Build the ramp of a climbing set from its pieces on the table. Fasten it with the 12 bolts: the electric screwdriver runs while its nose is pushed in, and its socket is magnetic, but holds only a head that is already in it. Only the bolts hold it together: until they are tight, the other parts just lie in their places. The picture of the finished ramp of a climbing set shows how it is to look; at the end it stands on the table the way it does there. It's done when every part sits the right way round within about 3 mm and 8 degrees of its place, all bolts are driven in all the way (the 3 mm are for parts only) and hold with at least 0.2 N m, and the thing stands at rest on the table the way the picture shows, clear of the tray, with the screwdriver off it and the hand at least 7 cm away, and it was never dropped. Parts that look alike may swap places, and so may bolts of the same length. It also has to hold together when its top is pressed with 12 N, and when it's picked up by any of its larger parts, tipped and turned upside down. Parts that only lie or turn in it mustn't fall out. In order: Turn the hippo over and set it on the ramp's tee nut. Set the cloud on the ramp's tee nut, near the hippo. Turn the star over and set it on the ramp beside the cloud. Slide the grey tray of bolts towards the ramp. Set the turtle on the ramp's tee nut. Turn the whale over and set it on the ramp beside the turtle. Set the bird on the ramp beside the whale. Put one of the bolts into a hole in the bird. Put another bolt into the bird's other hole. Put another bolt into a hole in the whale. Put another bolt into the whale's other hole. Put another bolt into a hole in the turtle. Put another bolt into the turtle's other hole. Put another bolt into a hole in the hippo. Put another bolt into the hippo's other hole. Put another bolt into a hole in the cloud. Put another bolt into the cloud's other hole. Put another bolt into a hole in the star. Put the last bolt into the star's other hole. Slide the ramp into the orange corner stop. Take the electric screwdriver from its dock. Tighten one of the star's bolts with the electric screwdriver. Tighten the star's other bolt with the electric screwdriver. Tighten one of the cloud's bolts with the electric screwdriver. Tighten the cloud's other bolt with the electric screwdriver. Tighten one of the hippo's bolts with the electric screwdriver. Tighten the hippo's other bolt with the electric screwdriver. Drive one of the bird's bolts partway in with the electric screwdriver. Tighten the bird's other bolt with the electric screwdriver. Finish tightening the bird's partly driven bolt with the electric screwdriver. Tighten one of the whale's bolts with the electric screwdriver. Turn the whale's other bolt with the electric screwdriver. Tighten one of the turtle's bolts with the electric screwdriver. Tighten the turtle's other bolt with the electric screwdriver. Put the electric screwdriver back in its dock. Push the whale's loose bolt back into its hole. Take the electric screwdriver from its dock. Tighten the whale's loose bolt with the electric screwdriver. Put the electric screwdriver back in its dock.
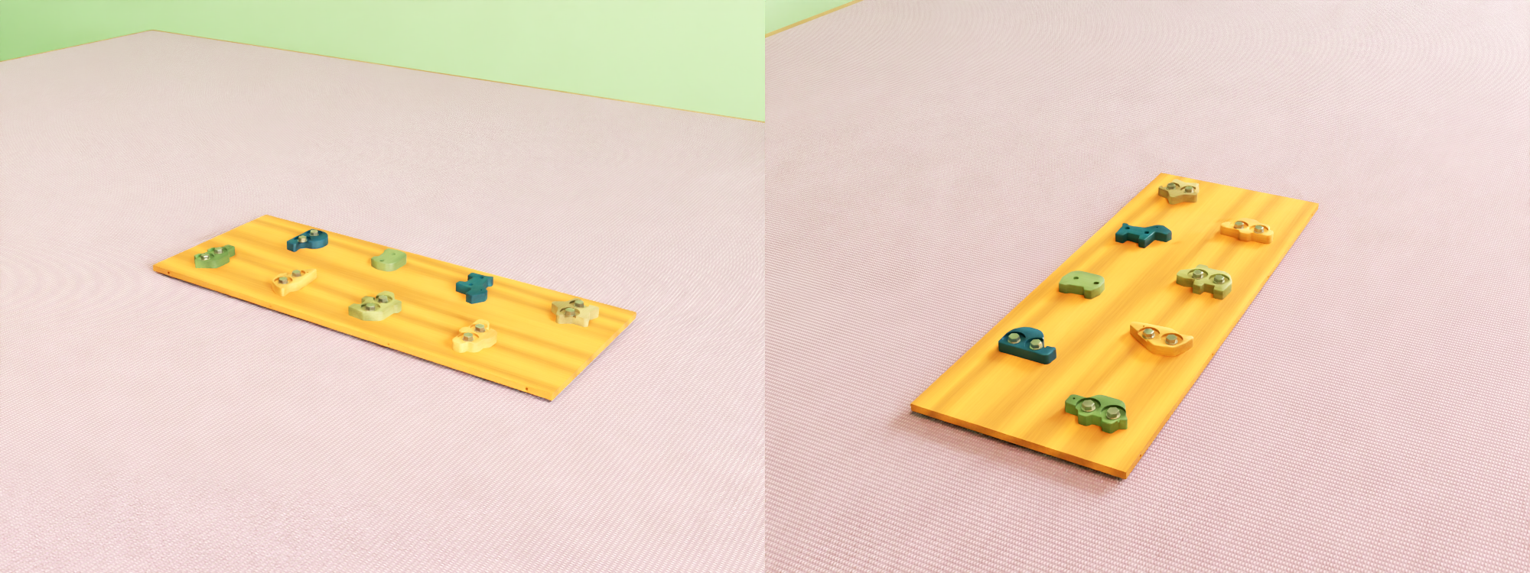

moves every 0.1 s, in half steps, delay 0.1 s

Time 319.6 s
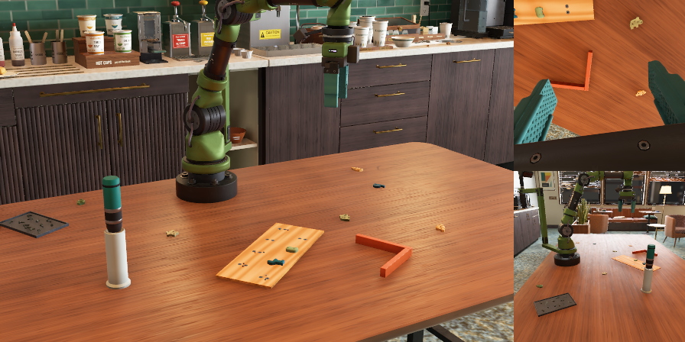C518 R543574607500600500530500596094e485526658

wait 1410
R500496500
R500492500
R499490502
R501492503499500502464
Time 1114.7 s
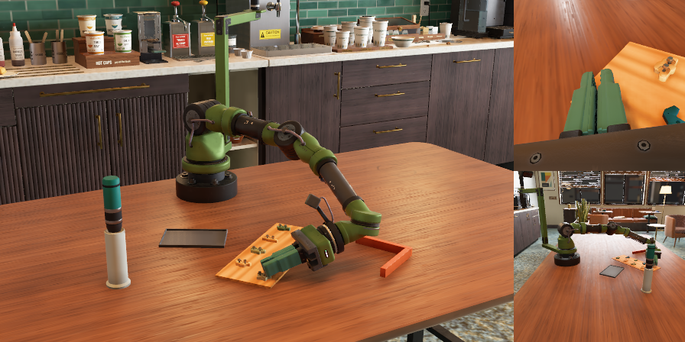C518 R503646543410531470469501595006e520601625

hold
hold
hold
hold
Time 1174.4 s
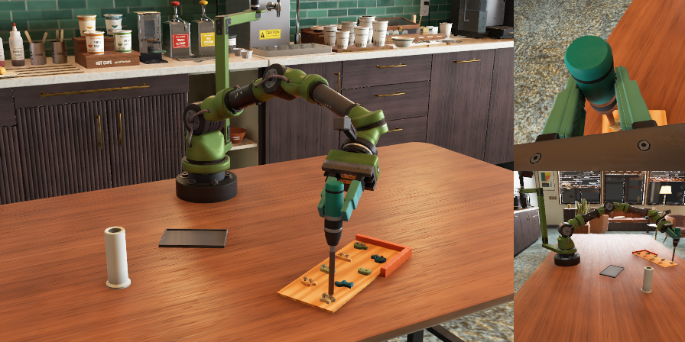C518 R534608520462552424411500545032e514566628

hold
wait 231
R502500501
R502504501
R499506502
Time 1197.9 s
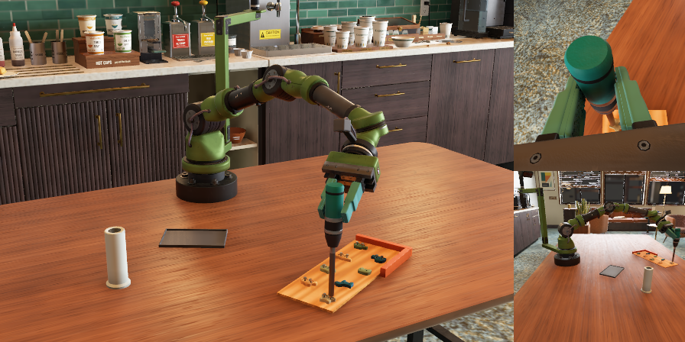C518 R534608520462552424411500545032e514567628

R499506502
R499508502
R499510502
hold
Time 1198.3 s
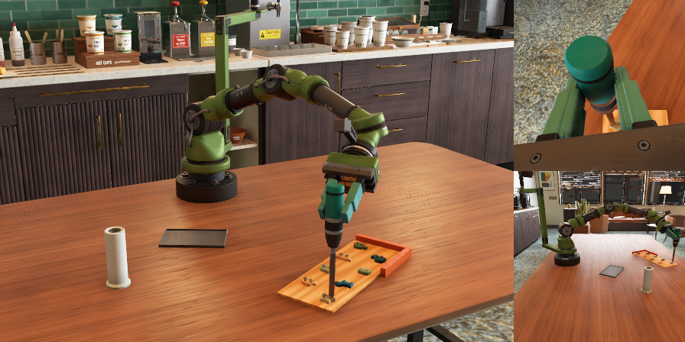C518 R534609520462552423411501545032e514567629

R497510501
hold
hold
hold
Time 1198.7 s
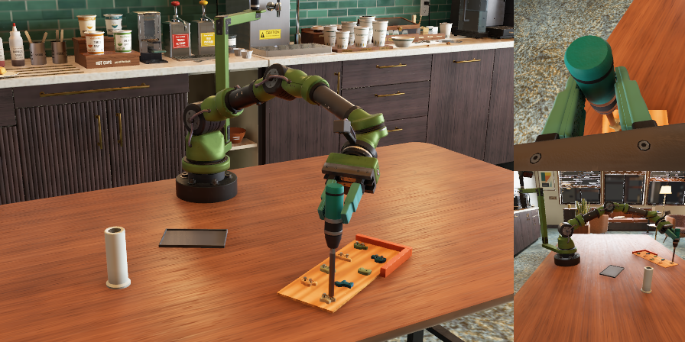C518 R534609520462552423411501545032e514566629

R499512502
hold
hold
R500510500
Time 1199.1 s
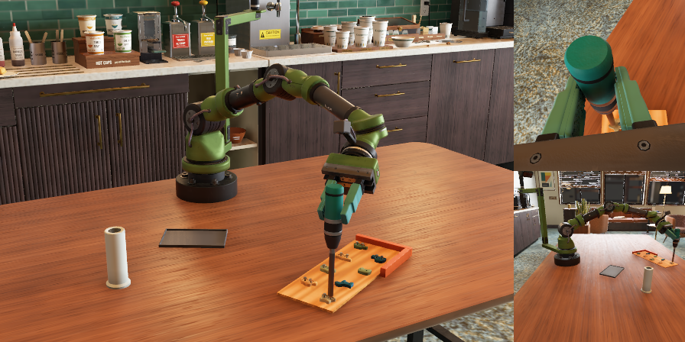C518 R534609520462552423411500545032e514566629

hold
hold
R499510502
hold
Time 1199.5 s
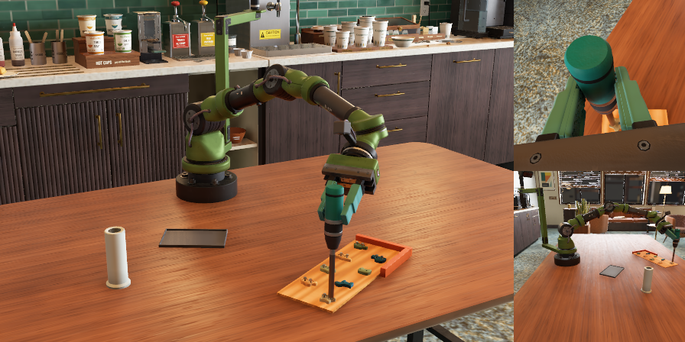C518 R534609520462552423411500545032e514567629

hold
hold
R498510499
R497512501
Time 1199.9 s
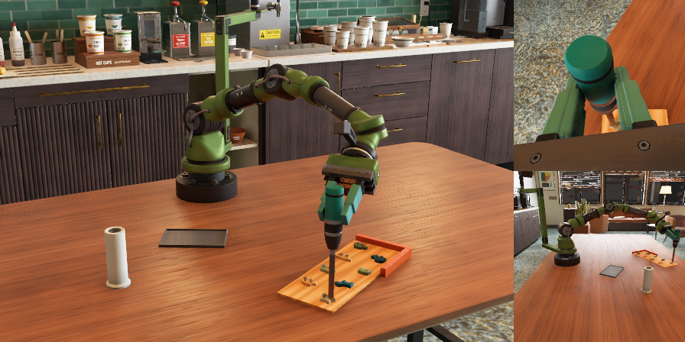C518 R534609520462552423411500545032e514567629

hold
hold
R500510500
hold
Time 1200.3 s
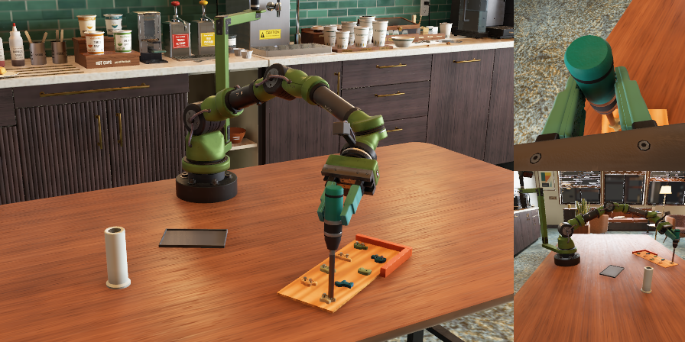C518 R534610520462552423411501545032e514567629

hold
hold
hold
hold
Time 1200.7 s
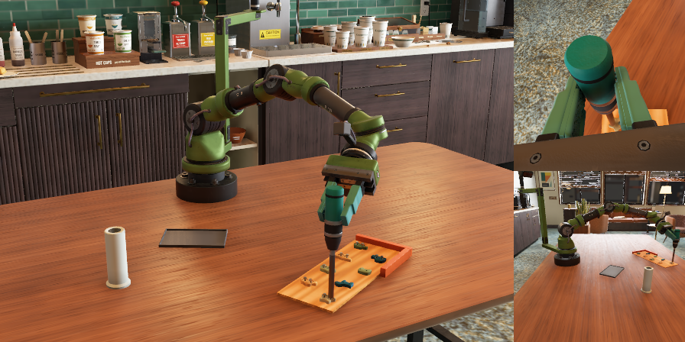C518 R534610520462552423411500545032e514567629

hold
hold
R499510502
hold
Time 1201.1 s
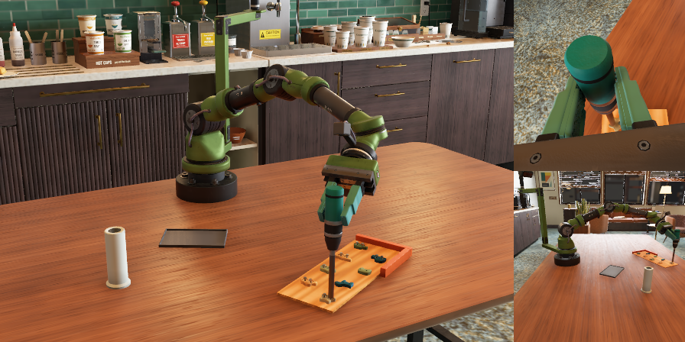C518 R534610520462552423411501545032e515567629

hold
R498512499
hold
R499510502
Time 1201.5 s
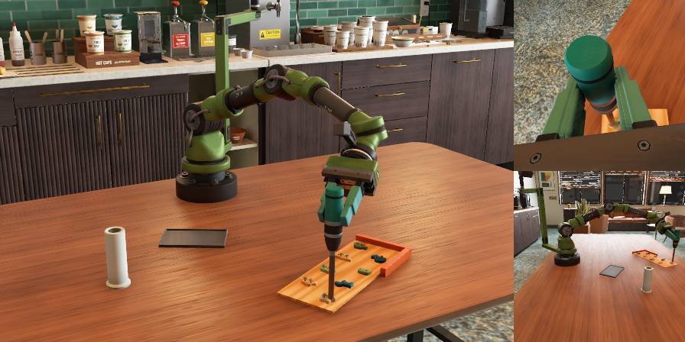C518 R534610520462552423411501545032e515567629

hold
hold
hold
hold
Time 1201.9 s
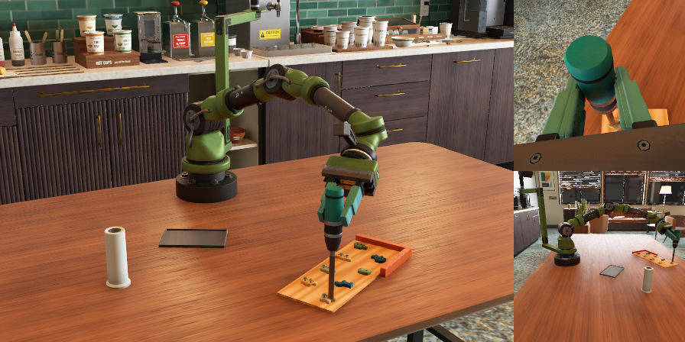C518 R534610520462552423411501545032e515567629

R498512499
hold
hold
R499510502
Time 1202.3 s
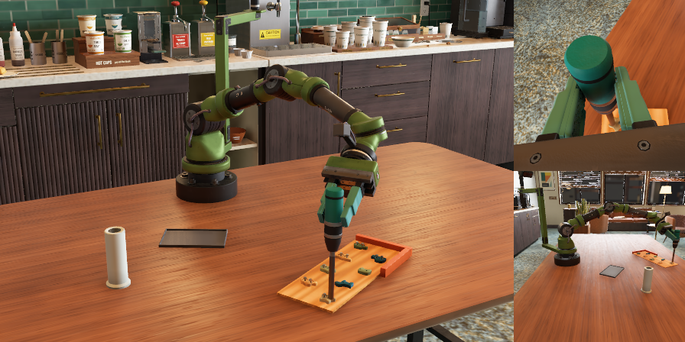C518 R534610520462552423411501545032e515567629

hold
hold
hold
R500512500
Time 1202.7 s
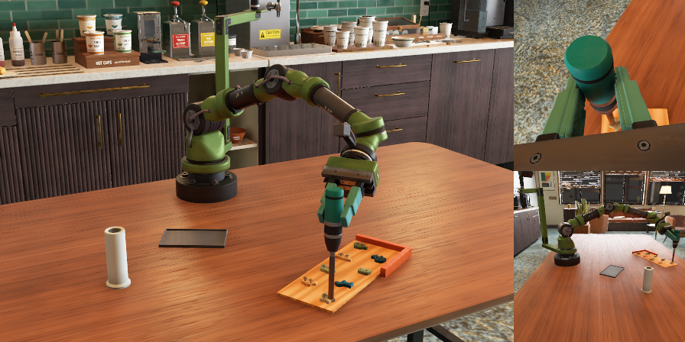C518 R534610520462552423411501545032e515567629

hold
hold
hold
hold
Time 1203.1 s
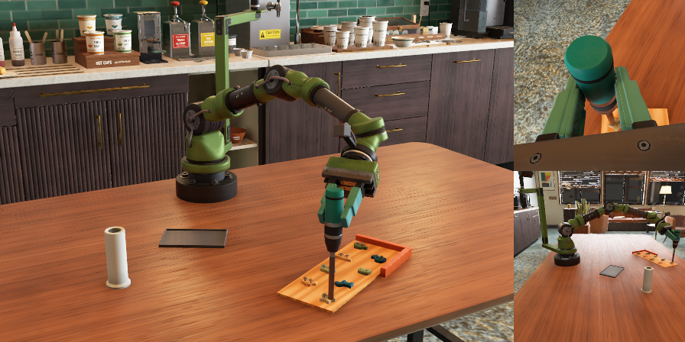C518 R534611520462552423410500544032e515567629

Re507506504
hold
R499510502
hold
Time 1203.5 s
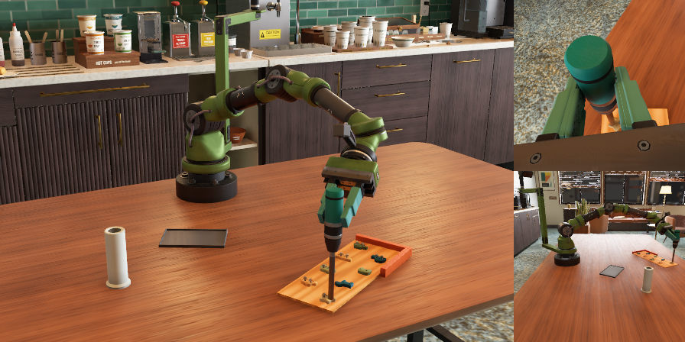C518 R534611520462552423410500545032e515567629

hold
hold
hold
R499512502
